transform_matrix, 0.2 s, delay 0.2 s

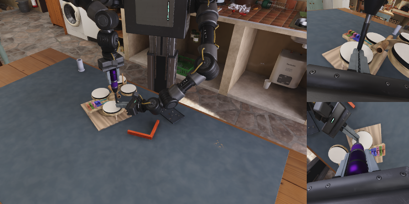R 497 -108 256, 0 0 -100, 77 -63 0, 35. L 499 -95 102, -8 -97 -23, -100 8 0, 2. Camera 1305 314 823, -76 -20 -62, -26 96 0
right matrix: 0.635 0.773 -0.003 0.497 0.773 -0.635 0.001 -0.108 -0.002 -0.003 -1.000 0.256; gripper: 0.035
left matrix: -0.017 -0.997 -0.077 0.499 -0.228 0.079 -0.971 -0.095 0.974 0.001 -0.228 0.102; gripper: 0.002

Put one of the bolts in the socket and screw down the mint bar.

right matrix: 0.635 0.773 -0.004 0.497 0.773 -0.635 0.005 -0.108 0.001 -0.006 -1.000 0.258; gripper: 0.025
left matrix: -0.017 -0.997 -0.077 0.498 -0.229 0.079 -0.970 -0.096 0.973 0.001 -0.230 0.102; gripper: 0.009
